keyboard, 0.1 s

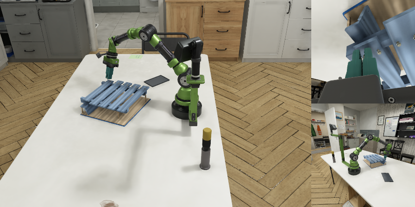R -317 854 1732, -21 95 -21, 71 0 -71, 6. Camera 971, -2 52 85, 100 3 0

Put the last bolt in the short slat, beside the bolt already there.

> a1 f2 s1 x6
